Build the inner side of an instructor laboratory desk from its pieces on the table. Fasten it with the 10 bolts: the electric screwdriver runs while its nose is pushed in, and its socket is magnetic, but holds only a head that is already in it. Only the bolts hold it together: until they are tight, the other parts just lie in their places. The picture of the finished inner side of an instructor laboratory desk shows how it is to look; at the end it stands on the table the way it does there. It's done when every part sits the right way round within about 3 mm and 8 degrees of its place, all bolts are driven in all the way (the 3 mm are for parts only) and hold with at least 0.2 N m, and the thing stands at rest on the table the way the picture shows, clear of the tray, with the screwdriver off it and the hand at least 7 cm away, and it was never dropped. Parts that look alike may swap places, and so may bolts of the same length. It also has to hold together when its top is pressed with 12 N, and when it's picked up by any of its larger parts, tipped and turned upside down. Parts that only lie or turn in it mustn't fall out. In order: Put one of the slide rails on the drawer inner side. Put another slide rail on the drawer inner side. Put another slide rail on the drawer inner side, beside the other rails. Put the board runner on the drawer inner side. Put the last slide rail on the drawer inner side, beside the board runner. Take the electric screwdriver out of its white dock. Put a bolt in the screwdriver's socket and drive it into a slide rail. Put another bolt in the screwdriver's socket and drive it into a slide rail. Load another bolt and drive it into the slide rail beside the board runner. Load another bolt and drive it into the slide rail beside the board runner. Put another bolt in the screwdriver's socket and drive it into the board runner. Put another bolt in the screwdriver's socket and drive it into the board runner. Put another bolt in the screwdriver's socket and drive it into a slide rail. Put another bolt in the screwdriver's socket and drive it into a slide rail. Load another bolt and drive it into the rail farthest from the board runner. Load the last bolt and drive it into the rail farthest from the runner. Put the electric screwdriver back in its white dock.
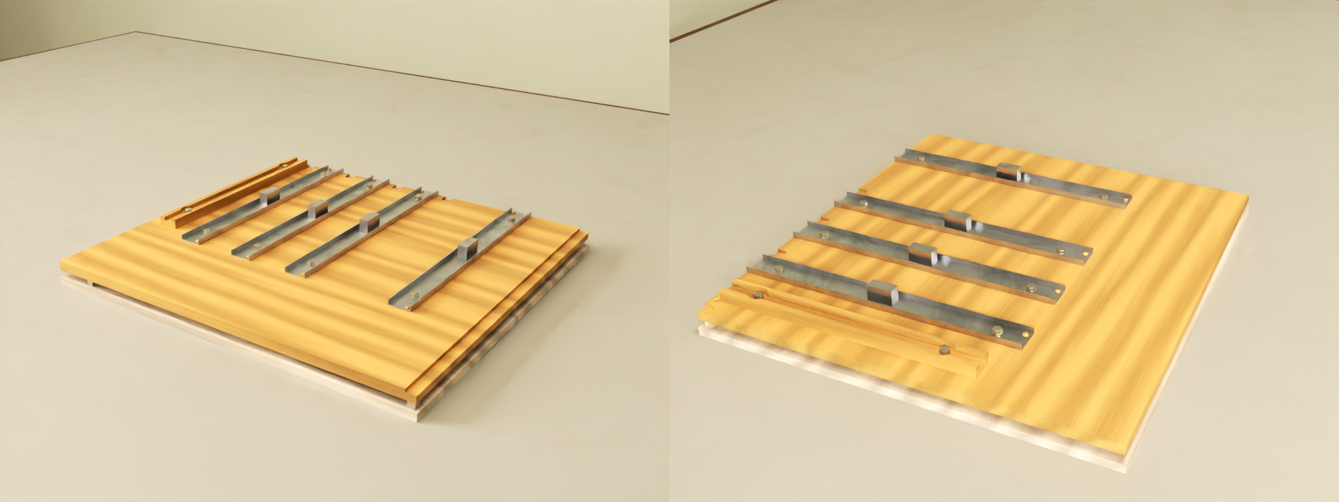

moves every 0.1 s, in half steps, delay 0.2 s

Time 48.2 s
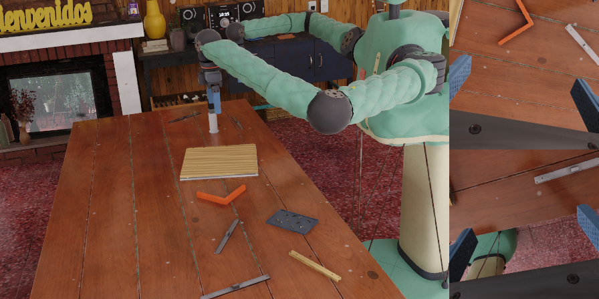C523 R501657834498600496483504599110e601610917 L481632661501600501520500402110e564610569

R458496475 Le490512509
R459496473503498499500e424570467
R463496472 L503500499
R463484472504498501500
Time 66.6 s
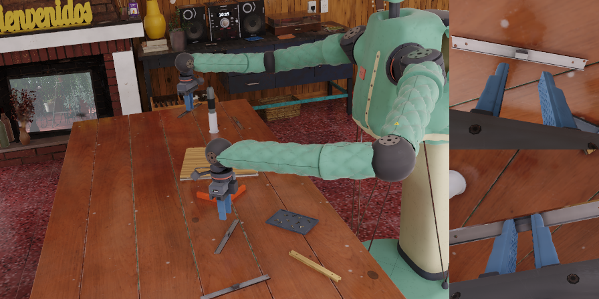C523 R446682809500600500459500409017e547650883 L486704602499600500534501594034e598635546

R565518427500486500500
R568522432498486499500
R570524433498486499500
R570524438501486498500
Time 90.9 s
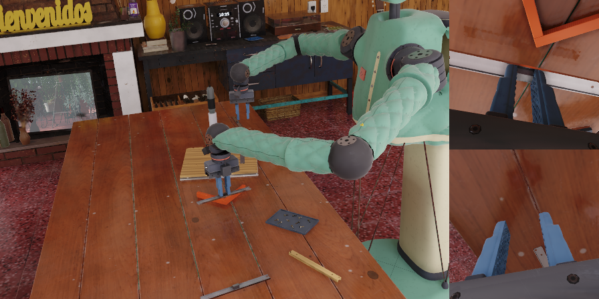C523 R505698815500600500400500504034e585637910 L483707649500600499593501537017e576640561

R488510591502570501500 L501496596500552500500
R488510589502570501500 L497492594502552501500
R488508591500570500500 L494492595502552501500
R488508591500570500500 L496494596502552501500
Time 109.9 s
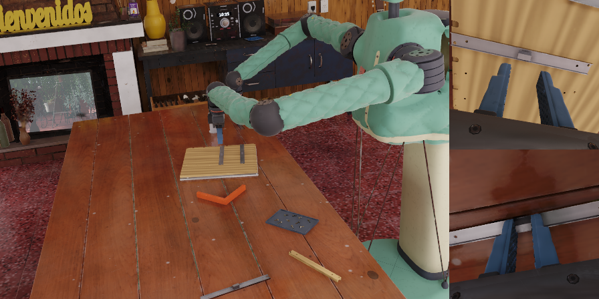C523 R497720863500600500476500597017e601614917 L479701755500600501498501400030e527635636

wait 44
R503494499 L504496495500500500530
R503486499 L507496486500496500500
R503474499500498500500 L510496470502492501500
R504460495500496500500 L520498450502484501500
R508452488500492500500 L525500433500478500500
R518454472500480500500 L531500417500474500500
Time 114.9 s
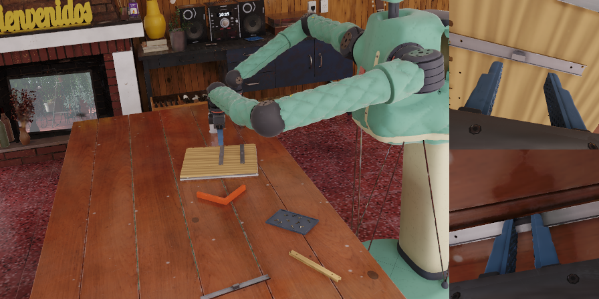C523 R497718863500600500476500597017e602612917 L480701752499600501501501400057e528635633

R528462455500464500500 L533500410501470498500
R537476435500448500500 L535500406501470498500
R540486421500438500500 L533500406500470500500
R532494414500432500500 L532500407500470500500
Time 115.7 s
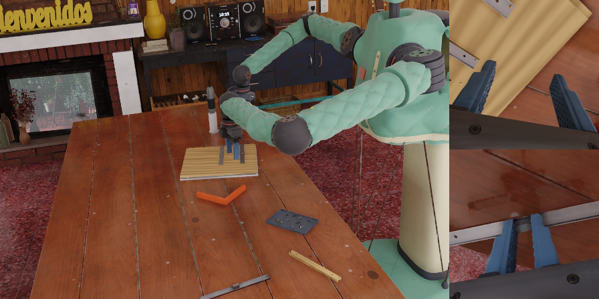C523 R507708839500600500421500561017e600614917 L493702715499600502542502409060e543637598

R464492407500432500500 L533498406501470498500
R459492410502434501500 L533498406501470498500
R458494413502436501500 L535500406500470500500
R455492415499438502500 L534500408500470500500
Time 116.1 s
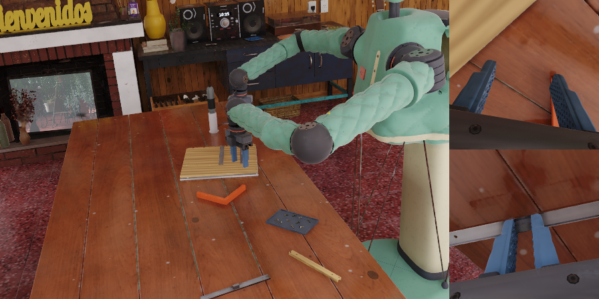C523 R502707819500600499401500512017e587635911 L499702694499600502562502422060e556637580

R454492412499436502500 L535500406498468499500
R454492414500436500500 L535500406499470497500
R455492417500438500500 L532498407501470498500e568492443
R455492415500438500500e417544427 L533500406500470500500
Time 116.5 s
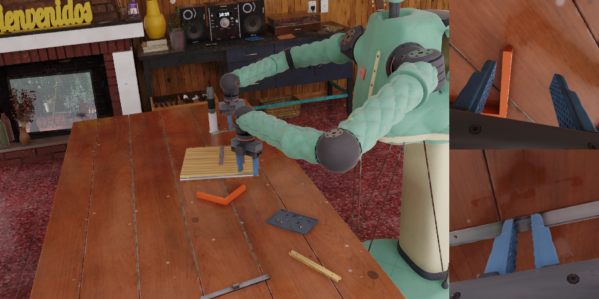C523 R492706800500600500407500464017e571654899 L506703674499600501579502438060e571637565

R457490415499438502500 L532500407500470500500
R455490415499438502500 L535500406500470500500
R457494415500438500500 L535502406500470500500
R455492415500436500500 L535500404500470500500
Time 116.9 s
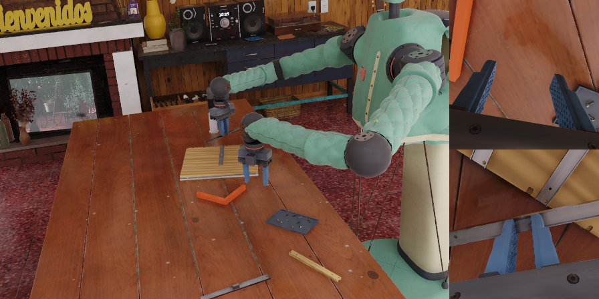C523 R482705782501600500433500426017e554663884 L513703654499600502590502457060e588634552

R457494417499438502500 L537500407500470500500
R462500427499446502500 L537500407500468500500e577488467
R471506443499458502500 L533500410501470498500
R480512461499470502500 L533498406499470497500
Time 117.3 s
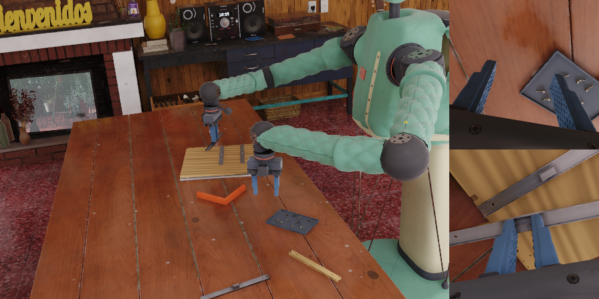C523 R472704764501600500475500403017e539667868 L520704633499600502598502479060e608633542

R488512479500484500500 L534496408498470499500
R496510494500494500500 L535498411500470500500
R500506500 L533498410500470500500e569484484
Re498500493 L532498407498468499500
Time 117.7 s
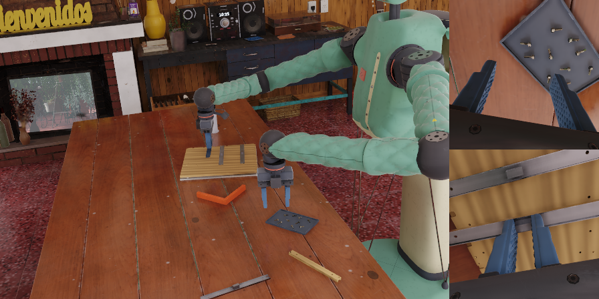C523 R467707754501600500498500400017e533669860 L527704612499600501600501502060e626630535

L531498409498468499500
L533498410500470500500
R502500501 L536500409500470500500
L533498410498470499500
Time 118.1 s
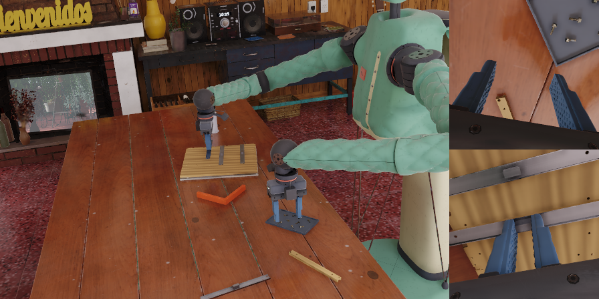C523 R466708754501600500498500400017e533668860 L534704592499600501597501525060e644625532

L533498412498470499500
L533500410500470500500
L531500417500472500500
L524498430498476499500
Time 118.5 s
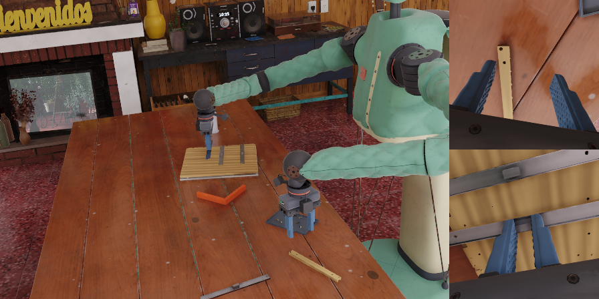C523 R467708754501600500498500400017e533669860 L542705572499600501588500547060e659623531

L520498450498482499500
L513498469
L507496486499496502500
hold
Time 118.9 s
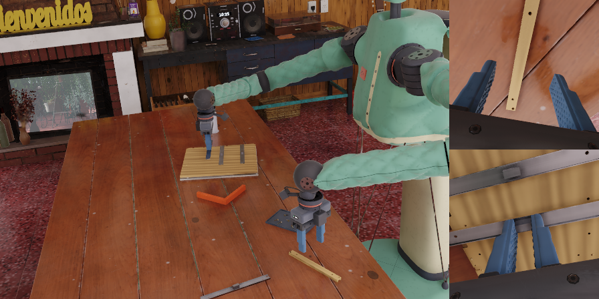C523 R467708754501600500498500400017e533669860 L547706556499600501579500562060e668621531

hold
hold
hold
hold
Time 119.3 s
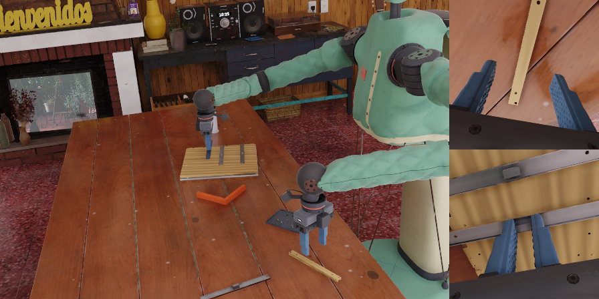C523 R467708754501600500498500400017e533669860 L548706554499600500577501563060e669620531

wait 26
R501498503
R501502503
R501508503
R501514503500498500500
R501518503
R501518503
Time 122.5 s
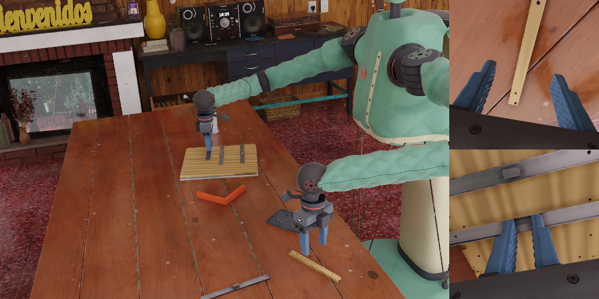C523 R466709754501600500498500400017e534669860 L548705554499600500577501563060e669620531

R501514503
R501510503
R501504503
hold
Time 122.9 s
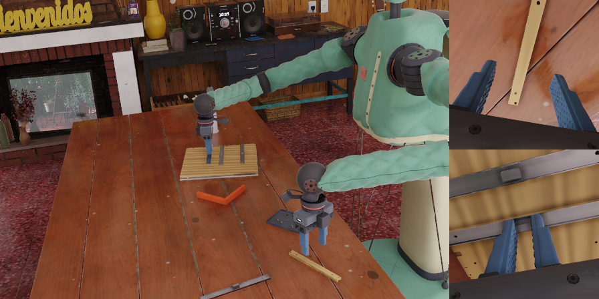C523 R466713754501600500499500400017e534670860 L548706554499600500577501563060e669620531

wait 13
R502500501
hold
R501502503
R499502502
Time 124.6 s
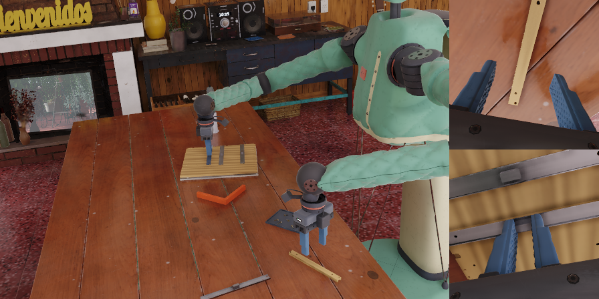C523 R466714754501600500499500400017e534671859 L548705554499600500577501563060e669620531

R501502503
R502502501
R502504501
hold
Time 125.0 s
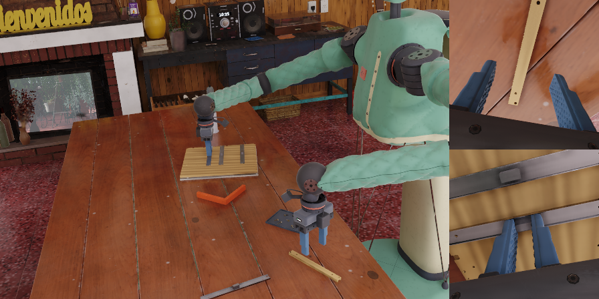C523 R466715754501600500499500400017e535671859 L548705554499600500577501563060e669620531

hold
R501504503
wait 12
R500504500
hold
hold
R500502500
hold
R502502501
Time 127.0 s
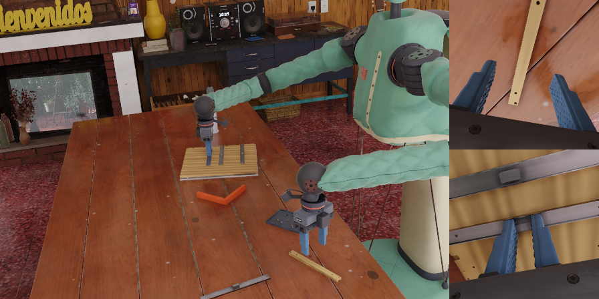C523 R466715754501600501499501400017e534671859 L548705554499600500578501563060e669620531

hold
R504502501
hold
R503502503
hold
R501502503
R499502502
hold
R500502500
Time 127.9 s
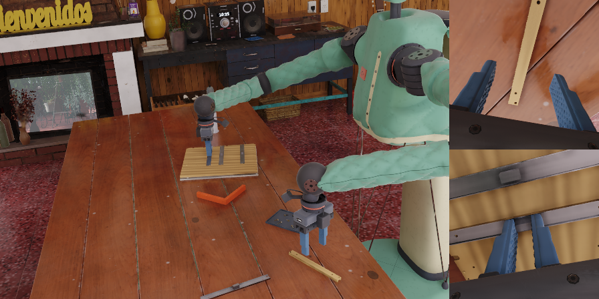C523 R466715754501600500499500400017e535671859 L548706554499600500577501563060e669620531

hold
R502502501
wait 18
R500502500
hold
R503502499
hold
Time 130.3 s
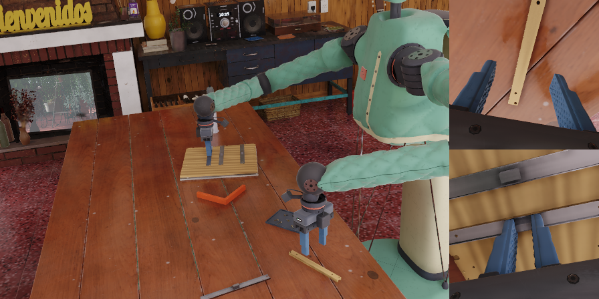C523 R466715754501600501499501400017e534671859 L548705554499600500577501563060e669620531

R504502501
hold
R505502504
R503502503
hold
R501502503
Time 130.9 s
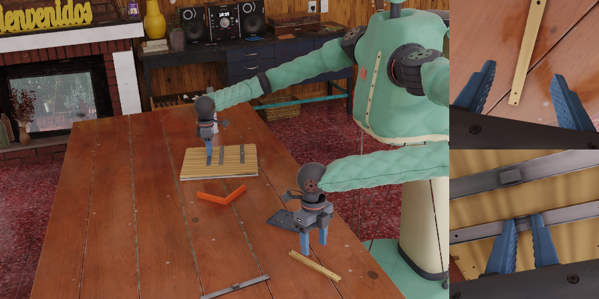C523 R466715754500600500499500400017e535671860 L548706554499600500577501563060e669620531

R499502502
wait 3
R502502501
hold
hold
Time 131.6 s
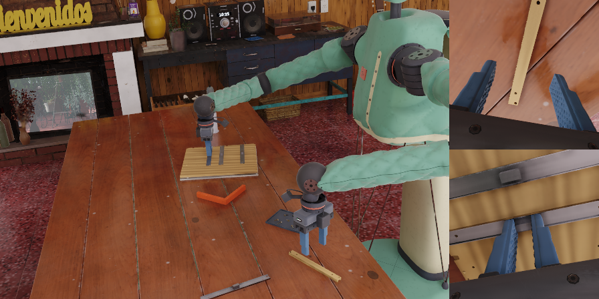C523 R466715754501600500499500400017e535671859 L548705554499600500578501563060e669620531

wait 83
R501502503498500499514 L501500503500500500474
R501502503498500499513 L501508503
L501518504
R501498503 L501496503
hold
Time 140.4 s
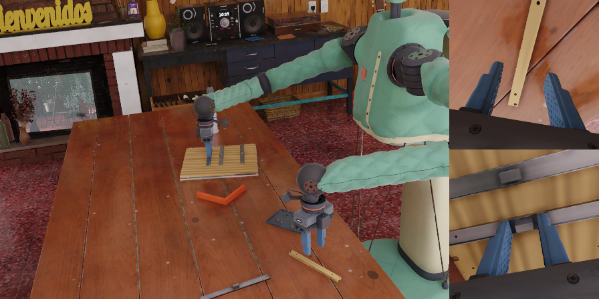C523 R466715754501600500499500400031e535671859 L548707554499600500577501563035e669621531

hold
hold
R502498501500500500504
hold
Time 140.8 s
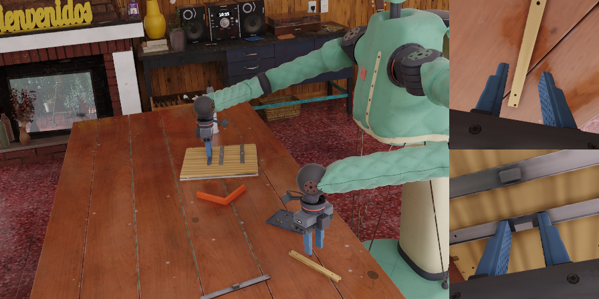C523 R466715754501600500499500400030e535671860 L548707554499600500577501563034e669621531

hold
R501496503500500500497
hold
hold
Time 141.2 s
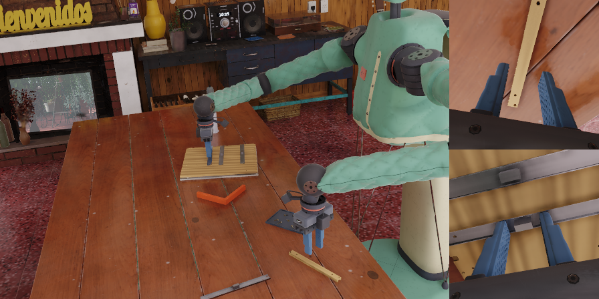C523 R466715754501600500499500400034e535671859 L548707554499600500577501563034e669621531

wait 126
R502496501
R502494501
R501494503
hold
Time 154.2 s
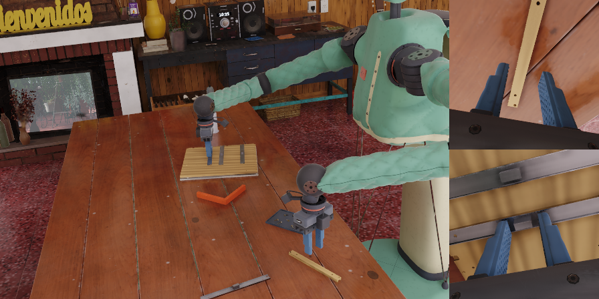C523 R466715754501600500499500400031e535671859 L548707554499600500577501563034e669621531

R501494503
hold
hold
R501496503
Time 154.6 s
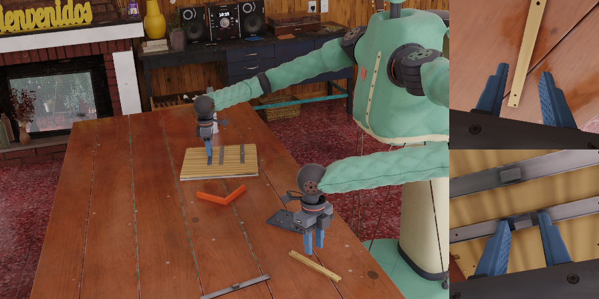C523 R466714754501600500499500400031e535671859 L548707554499600500577501563034e669621531

hold
hold
R502498501
hold
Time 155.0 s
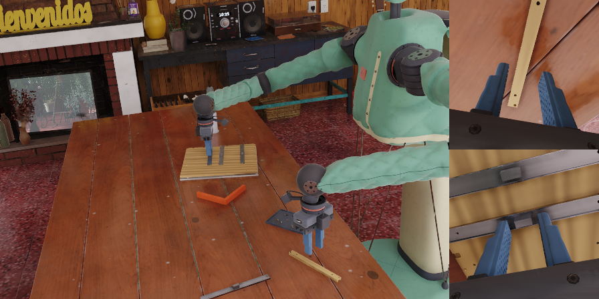C523 R466714754501600500499500400031e534671860 L548707554499600500577501563034e669621531

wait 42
R503500503500498500500
hold
R504500501499498502500
R504500501499498502500
R504500501500498500500
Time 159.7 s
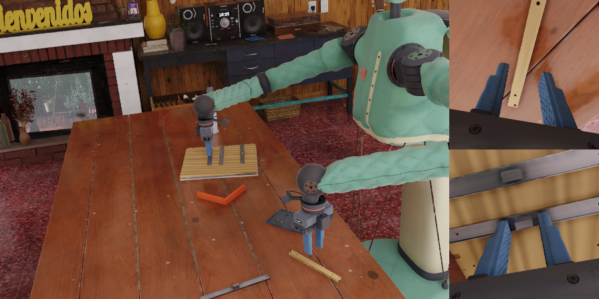C523 R466714754501600500500500400031e535671860 L548707554499600500577501563034e669621531

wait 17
R501498503500500500479
hold
hold
hold
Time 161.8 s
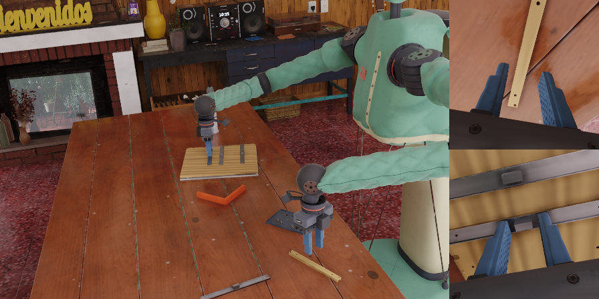C523 R467715754501600500501500400031e535671860 L548707554499600500577501563034e669621531

hold
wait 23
R502494501
R502490501
R501482503
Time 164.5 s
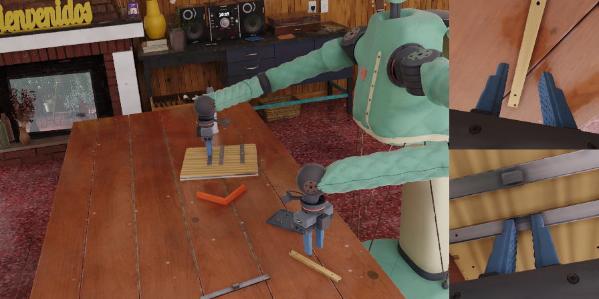C523 R467715754501600500501500400017e535671860 L548707554499600500577501563034e669621531

R503476503
R501470503
R501474503
R501480503
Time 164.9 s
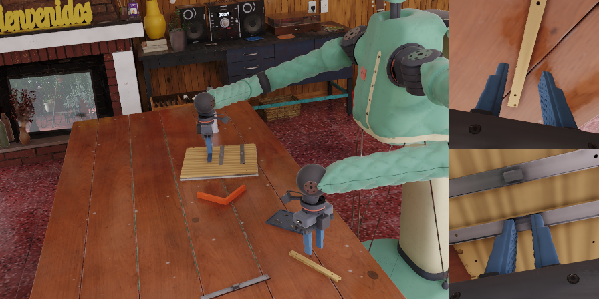C523 R467711754501600500501500400017e534670860 L548707554499600500578501563034e669621531

R501488503
hold
hold
hold
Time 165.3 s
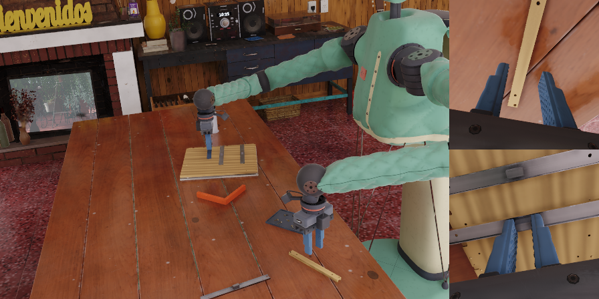C523 R467708754501600500501500400017e534669860 L548707554499600500577501563034e669621531

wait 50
R502500501
R502506501
R499512502500502500500
R499518502
R499520502502502501500
R499516502502502501500
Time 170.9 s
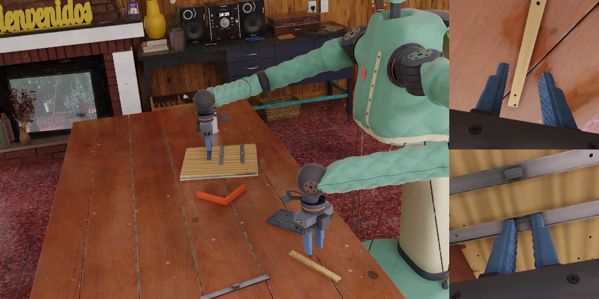C523 R467709754501600500501500400017e534669860 L548707554499600500577501563034e669621531

R499510502
R501506503
hold
hold
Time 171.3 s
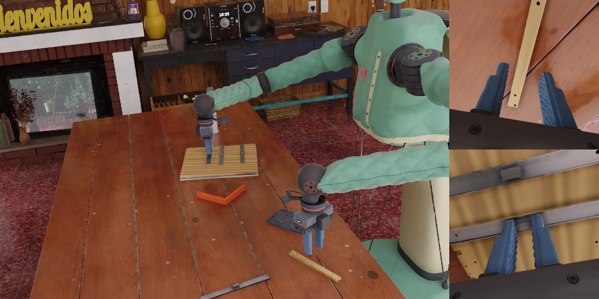C523 R466713754501600501499501400017e534670859 L548707554499600500578501563034e669621531

R502498501
hold
hold
hold
hold
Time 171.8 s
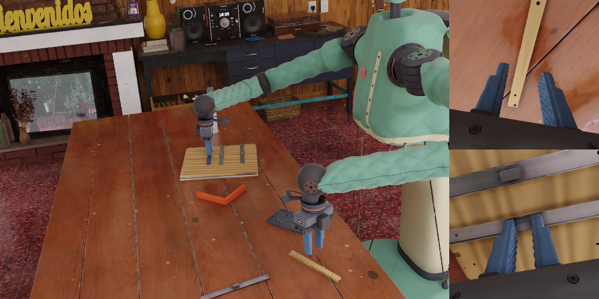C523 R466714754501600501499501400017e534671859 L548707554499600500578501563034e669621531

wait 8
R501498503
R501500503
hold
R501502503
R502502501
R502502501
hold
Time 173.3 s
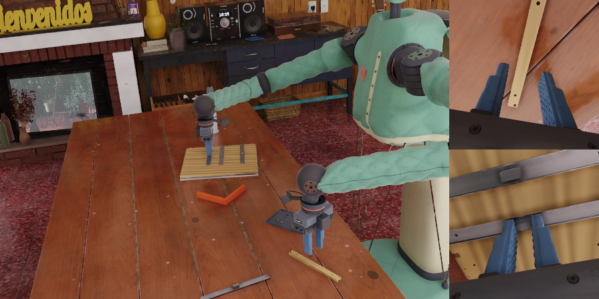C523 R466715754501600501499501400017e534671859 L548707554499600500577501563034e669621531

R501500503
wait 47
R501498503
hold
hold
R501498503500500500515
R501498503500500500513
hold
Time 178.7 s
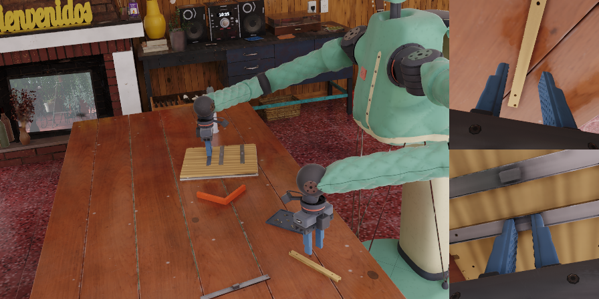C523 R466715754501600501499501400017e534671859 L548707554499600500577501563034e669621531

hold
hold
hold
R502490501
R501480503
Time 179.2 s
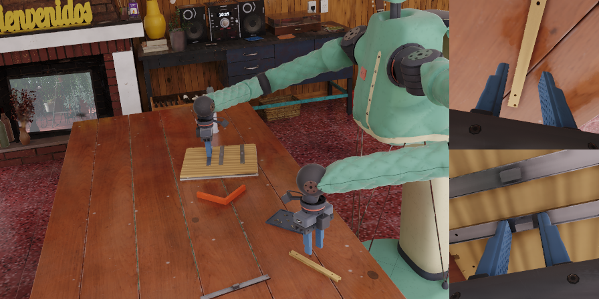C523 R466715754501600501499501400030e534671859 L548707554499600500578501563034e669621531

R501468503
R501456503
R501452503
R501454503
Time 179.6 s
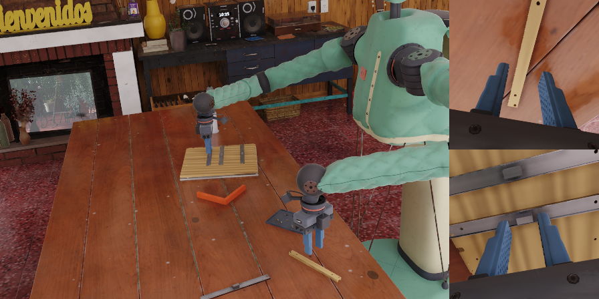C523 R466711754501600501499501400030e534670859 L548707554499600500577501563034e669621531

R502466501
R500478500
R501488503
R501494503
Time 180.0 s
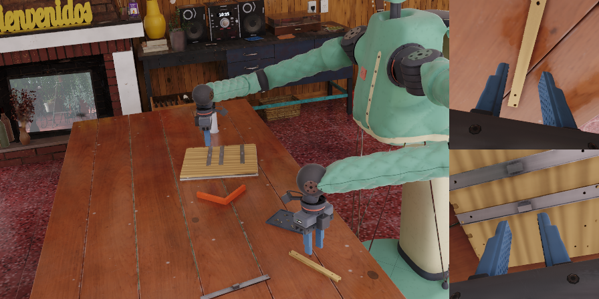C523 R466702754501600501499501400030e532667859 L548707554499600500577501563034e669621531

hold
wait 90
L502498501
L501504503
L501514503
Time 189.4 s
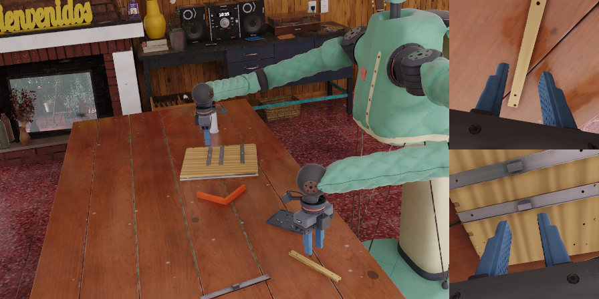C523 R466702754501600501499501400030e532666859 L548707554499600500578501563034e669621531

L499526504503500499500
L498536506
L498536506501500498500
L501528504501500498500
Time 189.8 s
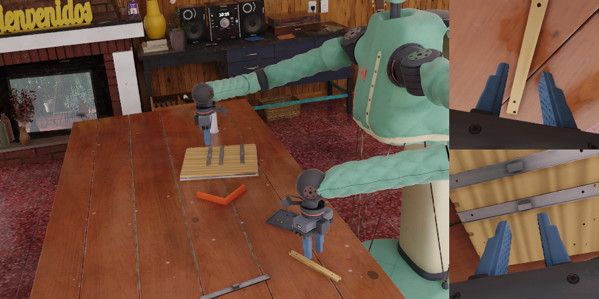C523 R466702754501600501499501400030e532666859 L547711555499600502577499563034e668621531

L501516503
L503510503
L504508501
L502506501
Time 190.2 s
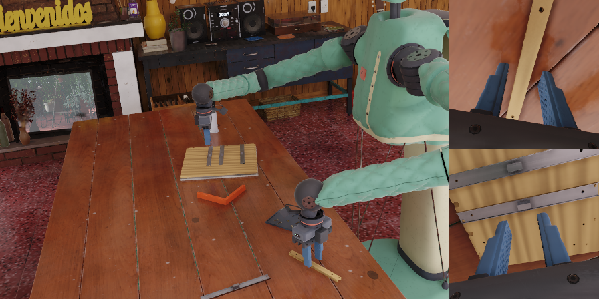C523 R466702754501600501499501400030e532666859 L547718555500600502577498563034e665623531

L499504502
L499502502
hold
hold
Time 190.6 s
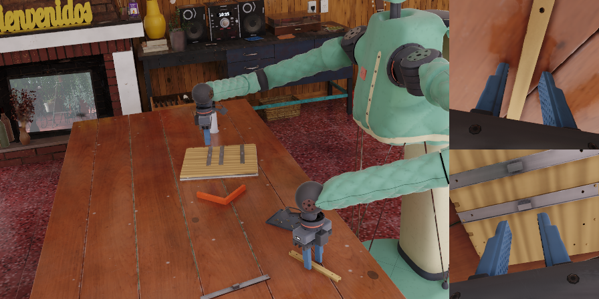C523 R466702754501600501499501400030e532666859 L547720555500600502577498563034e665624531

L503496503500500500475
hold
hold
hold
hold
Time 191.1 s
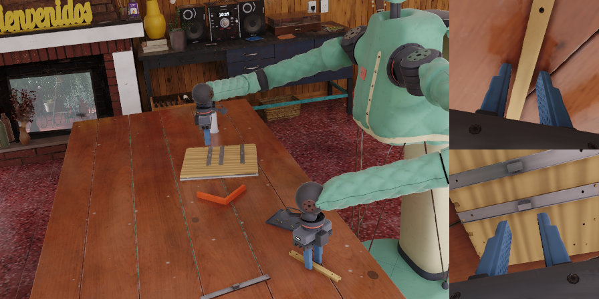C523 R466702754501600501499501400030e532666859 L547720555500600502577498563017e665624531

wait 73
R501496503500502500526
R504490499496510499500 L501490503
R508484496492520497500 L501482503
R511470491486540493500 L501470503
R513452486476562490500 L500456506502500501500
